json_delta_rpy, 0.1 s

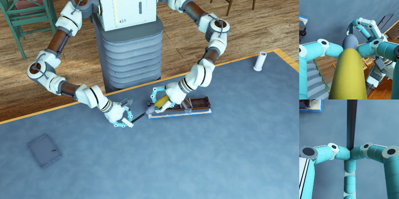R 518 -155 56, 15 55 -82, 75 -60 -28, 0, tips 0 -6 134, 7 5 134, -6 5 132. L 548 -45 159, -21 -69 -69, 86 -47 21, 24, tips 0 21 132, 17 -9 132, -17 -10 132. Base. Camera 1218 -331 986, -63 24 -73, 36 93 0

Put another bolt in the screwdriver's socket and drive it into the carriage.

{"right": {"position": {"x": 0.0, "y": 0.2, "z": 1.0}}, "left": {"rotation": {"roll": 1.1, "pitch": 4.6, "yaw": 3.9}, "grip": 0.07}}
